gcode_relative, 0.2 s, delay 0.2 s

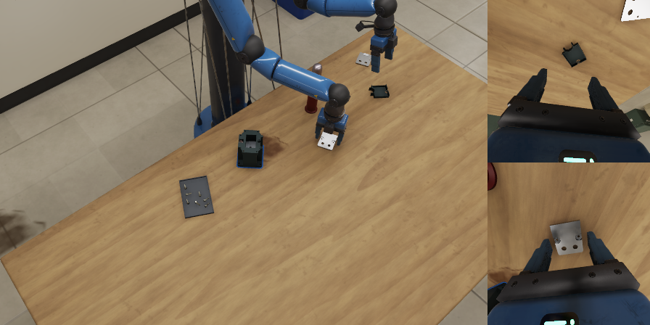R 504 -21 27, -2 4 -100, 89 46 0, 69. L 443 291 156, 21 3 -98, -17 99 0, 80. Base. Camera 1140 -924 1359, -45 37 -81, 63 77 -1

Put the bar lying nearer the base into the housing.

T1 G91 G1 X0.0 Y0.0 Z-4.3
